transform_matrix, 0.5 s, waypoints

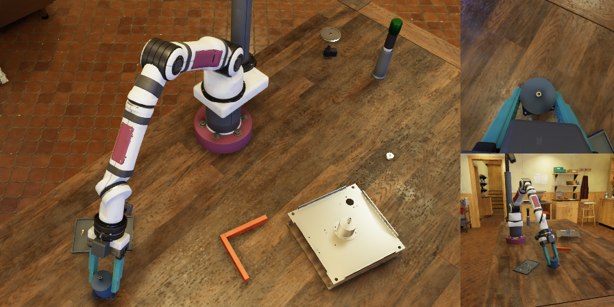R 172 -537 824, 19 -43 -88, -92 -39 -1, 47. Camera 673 -657 1880, -42 44 -79, 70 71 2
matrix: 0.340 -0.922 0.186 0.172 -0.816 -0.387 -0.430 -0.537 0.468 -0.006 -0.884 0.824; gripper: 0.047

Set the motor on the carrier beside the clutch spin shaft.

matrix: 0.041 -0.999 0.019 0.272 -0.905 -0.045 -0.424 -0.374 0.424 0.000 -0.906 0.835; gripper: 0.037
